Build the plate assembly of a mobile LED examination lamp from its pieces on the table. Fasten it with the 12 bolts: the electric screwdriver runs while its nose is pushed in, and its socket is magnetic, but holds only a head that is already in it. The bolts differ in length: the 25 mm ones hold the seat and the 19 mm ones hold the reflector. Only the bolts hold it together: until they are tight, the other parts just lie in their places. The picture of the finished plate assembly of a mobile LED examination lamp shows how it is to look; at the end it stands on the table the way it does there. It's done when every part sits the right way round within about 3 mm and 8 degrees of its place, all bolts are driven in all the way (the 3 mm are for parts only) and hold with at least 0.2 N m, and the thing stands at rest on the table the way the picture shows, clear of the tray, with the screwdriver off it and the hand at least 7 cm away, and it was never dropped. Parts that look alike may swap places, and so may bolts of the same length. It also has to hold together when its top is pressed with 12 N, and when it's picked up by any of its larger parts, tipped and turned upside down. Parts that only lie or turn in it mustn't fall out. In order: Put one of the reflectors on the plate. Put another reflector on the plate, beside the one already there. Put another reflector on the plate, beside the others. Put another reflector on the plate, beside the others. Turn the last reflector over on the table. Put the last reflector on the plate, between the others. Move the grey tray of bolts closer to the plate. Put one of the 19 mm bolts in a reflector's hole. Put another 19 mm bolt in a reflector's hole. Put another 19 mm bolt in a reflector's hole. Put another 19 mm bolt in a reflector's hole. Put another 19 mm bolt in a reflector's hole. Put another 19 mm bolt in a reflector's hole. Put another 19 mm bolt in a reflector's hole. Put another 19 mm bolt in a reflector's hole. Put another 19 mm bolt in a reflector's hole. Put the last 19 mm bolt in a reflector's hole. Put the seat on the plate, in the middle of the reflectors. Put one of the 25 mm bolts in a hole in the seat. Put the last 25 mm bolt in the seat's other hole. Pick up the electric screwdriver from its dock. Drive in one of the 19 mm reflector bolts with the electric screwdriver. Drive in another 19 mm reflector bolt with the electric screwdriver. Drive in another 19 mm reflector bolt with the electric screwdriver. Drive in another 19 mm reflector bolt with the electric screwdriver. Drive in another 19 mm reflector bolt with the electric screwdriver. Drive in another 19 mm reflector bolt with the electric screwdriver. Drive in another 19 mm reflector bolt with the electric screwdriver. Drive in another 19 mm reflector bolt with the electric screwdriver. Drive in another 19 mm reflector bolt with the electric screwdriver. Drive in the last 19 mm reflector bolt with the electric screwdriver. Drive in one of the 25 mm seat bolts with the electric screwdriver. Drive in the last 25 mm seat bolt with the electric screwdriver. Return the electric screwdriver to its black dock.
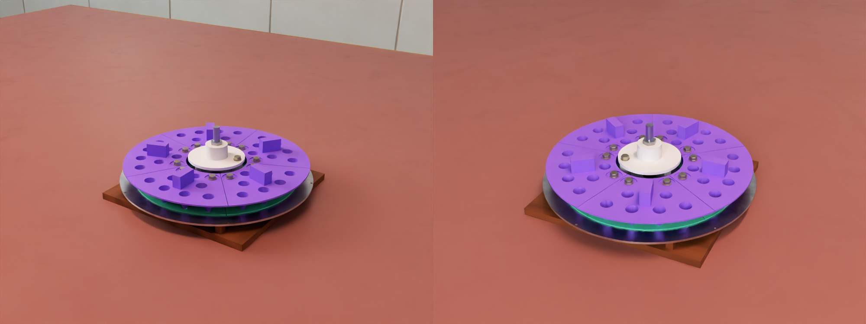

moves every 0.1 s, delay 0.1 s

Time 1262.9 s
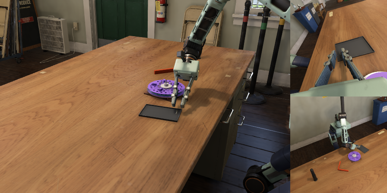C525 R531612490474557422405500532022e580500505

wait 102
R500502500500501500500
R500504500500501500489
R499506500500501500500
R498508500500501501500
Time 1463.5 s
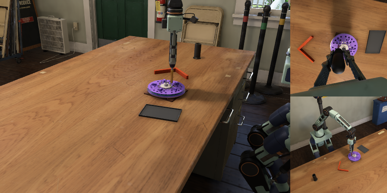C525 R528584541500600501497501400032e607475535

hold
hold
hold
hold
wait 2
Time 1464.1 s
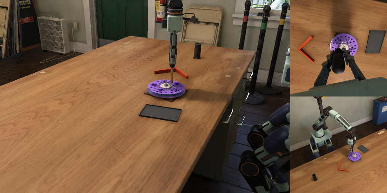C525 R528584541500600501497501400032e607475535

hold
hold
hold
hold
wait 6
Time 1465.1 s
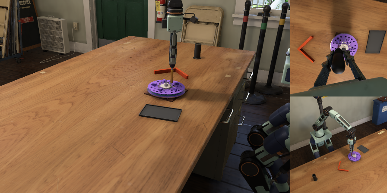C525 R528584541500600501497501400032e607475535

hold
hold
hold
hold
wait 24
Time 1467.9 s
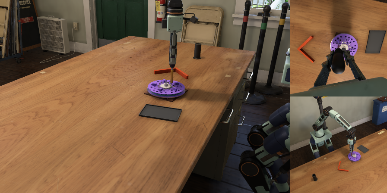C525 R528584541500600501497501400032e607475535

hold
hold
hold
hold
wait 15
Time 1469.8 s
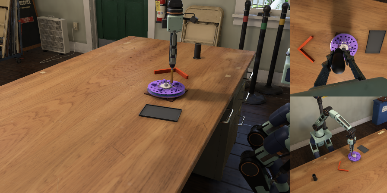C525 R528584541500600501497501400032e607475535

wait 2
R500503500
R500505499
hold
R500505499
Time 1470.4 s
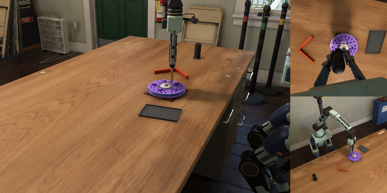C525 R528585541501600501497501400032e607476535

R500505500
R500506500
hold
R499504499
